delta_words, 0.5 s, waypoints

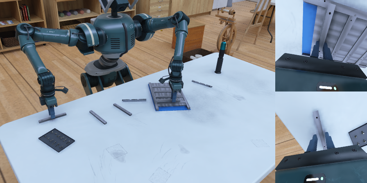R -429 789 1095, 0 100 -1, 54 0 -84, 27. L 228 781 1261, 1 100 -1, -10 1 99, 14. Base. Camera 1575, 1 50 86, 100 -3 0

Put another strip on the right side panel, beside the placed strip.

R right 1 down 11 tipaway 0 L right 1 down 6 near 2 close 14 B500500500
